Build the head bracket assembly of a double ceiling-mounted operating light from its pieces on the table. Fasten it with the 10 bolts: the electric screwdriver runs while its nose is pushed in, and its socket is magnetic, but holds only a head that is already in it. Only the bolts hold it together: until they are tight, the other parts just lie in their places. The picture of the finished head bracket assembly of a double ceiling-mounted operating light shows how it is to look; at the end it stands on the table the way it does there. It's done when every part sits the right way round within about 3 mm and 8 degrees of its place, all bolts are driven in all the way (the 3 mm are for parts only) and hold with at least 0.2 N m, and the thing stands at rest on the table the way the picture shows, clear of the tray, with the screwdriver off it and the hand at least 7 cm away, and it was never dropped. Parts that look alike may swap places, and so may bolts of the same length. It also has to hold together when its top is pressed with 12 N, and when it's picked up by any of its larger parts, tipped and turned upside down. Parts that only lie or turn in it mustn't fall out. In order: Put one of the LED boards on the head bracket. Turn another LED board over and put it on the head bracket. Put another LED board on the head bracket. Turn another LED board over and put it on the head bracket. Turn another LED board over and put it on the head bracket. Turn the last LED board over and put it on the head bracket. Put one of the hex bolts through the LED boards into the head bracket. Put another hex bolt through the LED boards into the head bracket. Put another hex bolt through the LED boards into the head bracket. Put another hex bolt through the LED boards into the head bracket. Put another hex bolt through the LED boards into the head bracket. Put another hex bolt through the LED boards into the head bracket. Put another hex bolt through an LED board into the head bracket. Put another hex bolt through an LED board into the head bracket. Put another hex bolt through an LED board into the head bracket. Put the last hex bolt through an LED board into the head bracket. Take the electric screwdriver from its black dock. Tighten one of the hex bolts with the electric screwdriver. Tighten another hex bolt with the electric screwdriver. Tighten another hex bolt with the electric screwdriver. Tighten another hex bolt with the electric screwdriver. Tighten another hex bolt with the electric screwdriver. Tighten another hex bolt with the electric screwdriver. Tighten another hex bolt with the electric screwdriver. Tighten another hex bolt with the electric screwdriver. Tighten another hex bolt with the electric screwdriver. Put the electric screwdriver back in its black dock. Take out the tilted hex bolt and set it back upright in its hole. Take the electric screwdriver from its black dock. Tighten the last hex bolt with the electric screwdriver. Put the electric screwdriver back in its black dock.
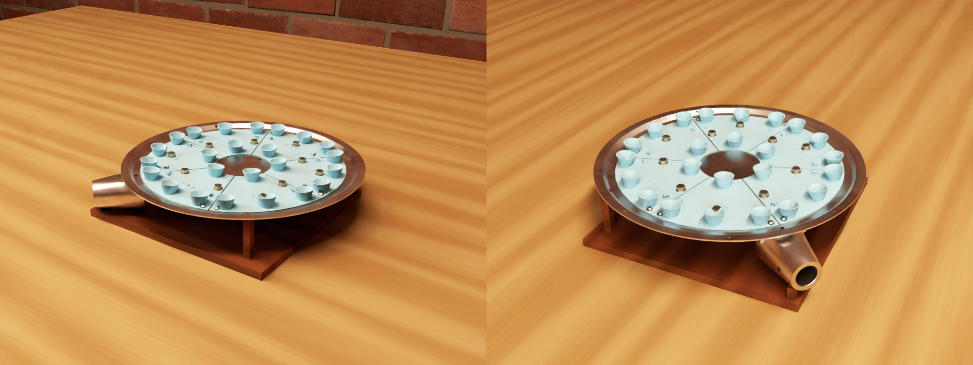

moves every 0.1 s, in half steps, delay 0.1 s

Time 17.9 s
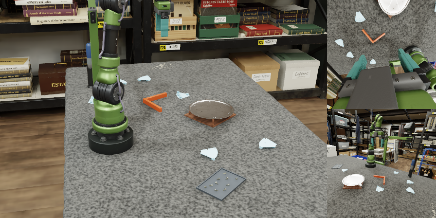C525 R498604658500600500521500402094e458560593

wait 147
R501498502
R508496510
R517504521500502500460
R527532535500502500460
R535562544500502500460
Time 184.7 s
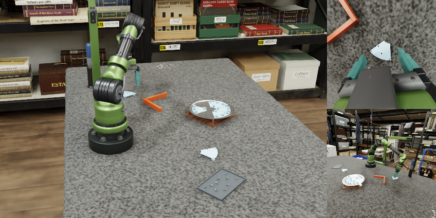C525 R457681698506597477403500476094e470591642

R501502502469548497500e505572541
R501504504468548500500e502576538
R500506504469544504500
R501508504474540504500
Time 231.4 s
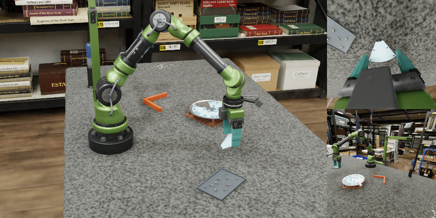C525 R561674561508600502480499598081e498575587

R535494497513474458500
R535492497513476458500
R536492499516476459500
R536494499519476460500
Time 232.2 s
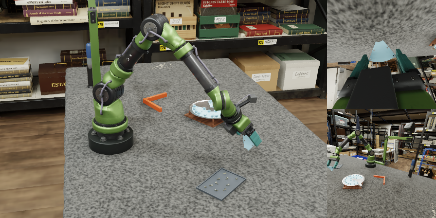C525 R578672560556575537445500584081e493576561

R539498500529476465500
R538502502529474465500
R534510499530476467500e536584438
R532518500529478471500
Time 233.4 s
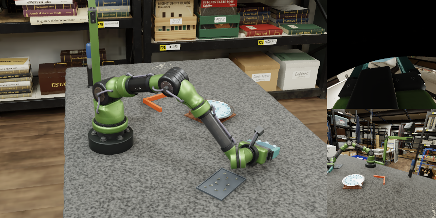C525 R592681560559527576421500562081e507610536

R492508490470500523500
R492508490469500525500
R491508488469502525500
R491510488468500523500
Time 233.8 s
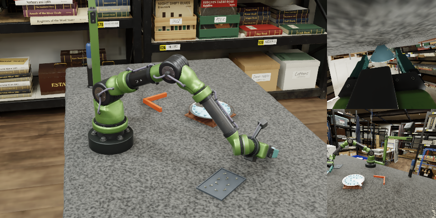C525 R590683557553551568421500561081e508601544

R494510490468500523500
R494508491469500525500
R494508491469500525500
R494510491467500526500
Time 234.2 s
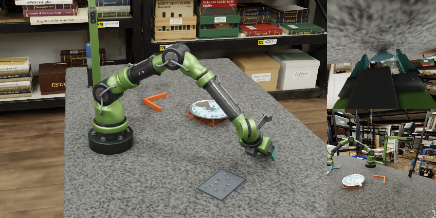C525 R588685555542574553421500562081e510595554

R495512493467500526500
R494512496468500523500
R493512494468500523500
R495512493469500525500
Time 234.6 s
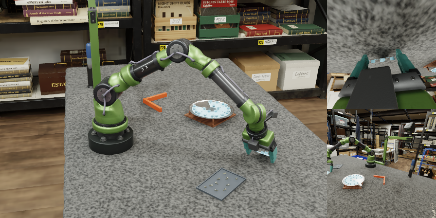C525 R587687554526591533421500562081e514594566

R496512495469500525500
R497512497469500525500
R499510498472500522500
R499508498480500514500
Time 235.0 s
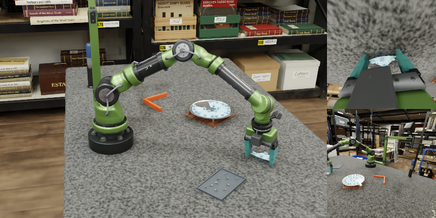C525 R586689552508599510421500562081e518599577

R499506498488500509513
R500504500495500504500
R500502500
hold
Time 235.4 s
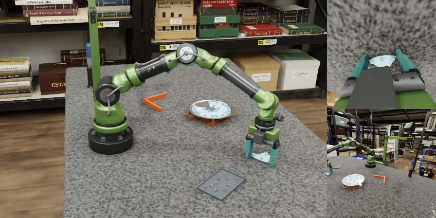C525 R586691552500600500421500562081e521603581

hold
hold
hold
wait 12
R500496500
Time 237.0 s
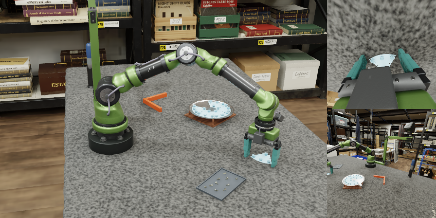C525 R586691552500600500421500562094e521603581

R499486498
R500478500500494500460
R501480504500482500460
R507488508500466500460
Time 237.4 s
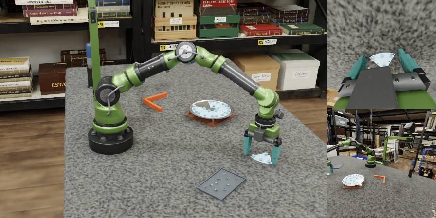C525 R586688552500600500419500559093e520601581

R510492509500450500460
R511496511500440500460
R511496513500436500466
R512498515500434500500
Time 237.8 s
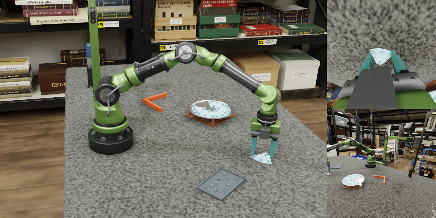C525 R588686554500600500403500524054e520601580

R512500515500434500500
R512500515500434500500
R510500515500434500500
R510502515500434500500
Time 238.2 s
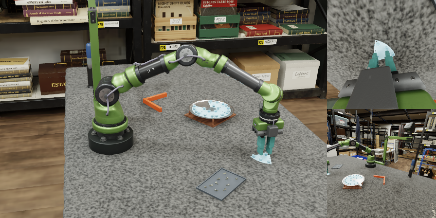C525 R591686558500600500403500474023e520602578

R510502515498434501500
R510504513498436501500
R509504512500444500500
R508508510500458500500
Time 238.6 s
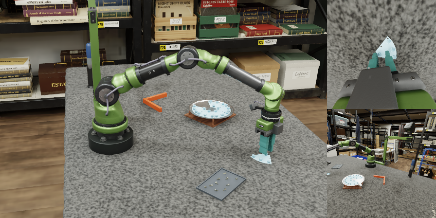C525 R593687561500600499427499432023e521604577

R504512505500476500500
R501518502500490500500
R502518499
R502514499
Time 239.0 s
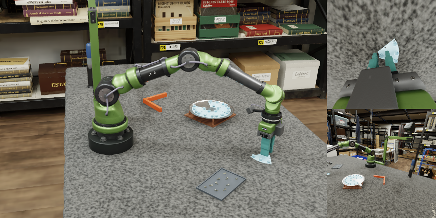C525 R594689562500600499439499421023e522605576

hold
hold
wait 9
R500500500500498500488
hold
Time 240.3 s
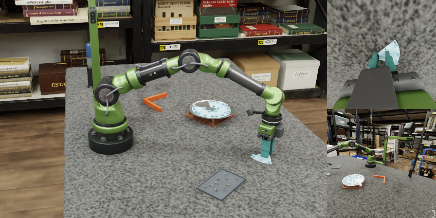C525 R594691562500600499439499421023e522606576

hold
hold
hold
hold
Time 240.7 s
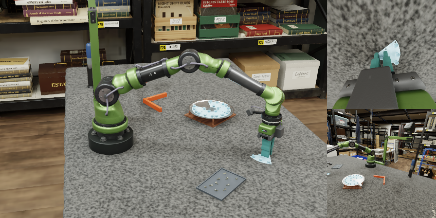C525 R594691562500600499439499420013e522606576

R500500500500500500497
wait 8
R499490503
R499478503500502500500
R496462512500508500500
R490452528500516500500
R483450550500528500500
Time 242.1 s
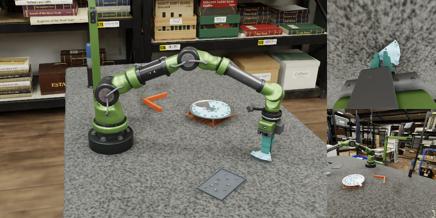C525 R593686563500600499437500422013e521604577

R475454568500542500500
R468462582500550500500
R461470586500552500500
R459476587501554502500
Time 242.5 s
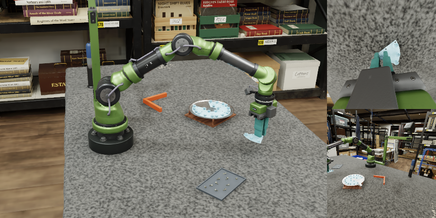C525 R588676576500600499418500443013e515593586

R460480589501556502500
R456484590500556500500
R453488588500554500500
R452490586500556500500
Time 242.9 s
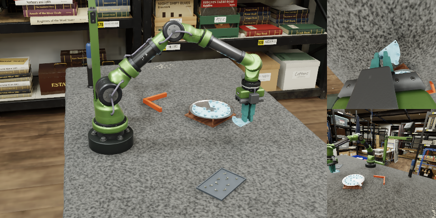C525 R579672596500600499402500481013e507585598

R452490586500556500500
R452490586500556500500
R450492585503556501500
R448496585501558502500
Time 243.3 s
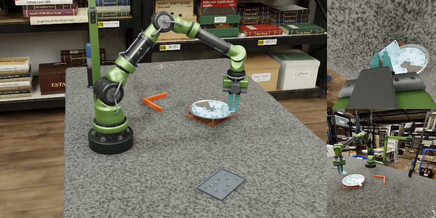C525 R569669615500600499403500522013e497581609

R450500585500558500500
R450504585500556500500
R449512583500556500500
R453526572500550500500
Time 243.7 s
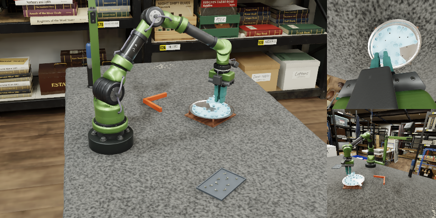C525 R558669633500600500421500561013e489579618

R461538559500542500500
R474540536501528502500
R485534517501514502500
R494520507
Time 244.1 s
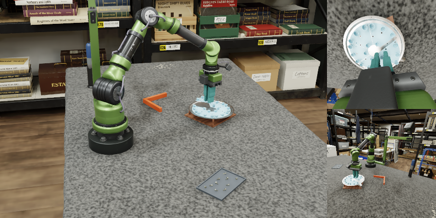C525 R549676646500600500443500582013e484582626

hold
hold
hold
hold
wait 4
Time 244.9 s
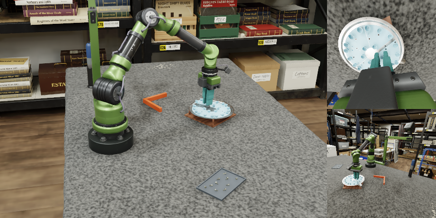C525 R548679647499600500444500583013e484583627

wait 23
R499502498
R499506498
R497508497
R497510497
R497508499
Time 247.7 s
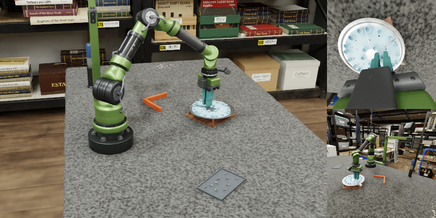C525 R548680646499600500445500583013e484583627

R499506498
hold
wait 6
R498500501
R499500503
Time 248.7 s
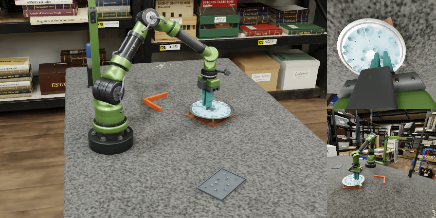C525 R548681646499600500444500583013e484583627

R499500503
hold
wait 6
R502502499
R502504499
